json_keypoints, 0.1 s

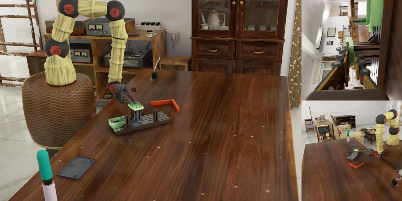R 478 -90 94, 67 -74 0, 0 0 -100, 9. Base. Camera 1088 -1634 809, -29 87 -39, 95 30 -4
{"arm": {"points": [398.0, -0.4, 94.0, 478.3, -89.6, 108.6, 478.3, -89.6, 79.4]}, "base": [0.0, 0.0, 0.000]}

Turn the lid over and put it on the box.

{"arm": {"points": [399.0, -0.5, 111.6, 479.3, -89.7, 121.3, 479.4, -89.5, 101.4]}, "base": [0.0, 0.2, 0.000]}
